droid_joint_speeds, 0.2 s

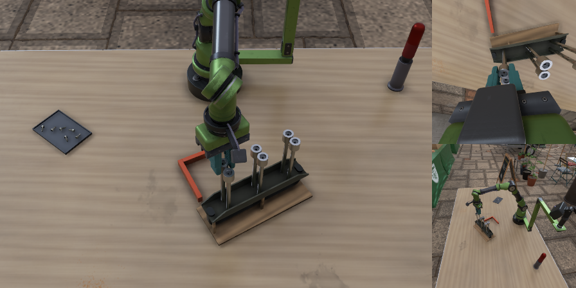R joints -13 27 -14 79 -19 89 122, 468 27 208, 0 0 -100, -50 87 0, 23. Camera 1025 34 956, -63 -2 -78, -1 100 -2

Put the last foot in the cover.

[0.00, 0.01, 0.00, 0.02, 0.02, -0.05, 0.02, 0.86]
